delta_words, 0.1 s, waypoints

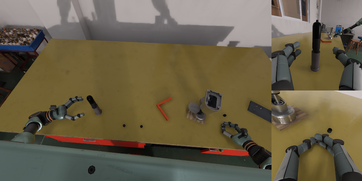R 577 774 233, -14 52 84, 94 -20 27, 3, tips 0 -12 145, 12 2 144, -12 14 147. L -328 658 308, 95 -3 33, 33 0 -95, 89, tips 0 54 146, 12 -53 147, -12 -52 147. Base. Camera 799, 0 84 54, 100 0 0

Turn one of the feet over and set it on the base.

R down 2 tipaway 9 cw 1 tipleft 2 close 3t500507498i500500500m500490497 L left 1 tipaway 0 open 1t500500500i500500500m500500500 B500500500
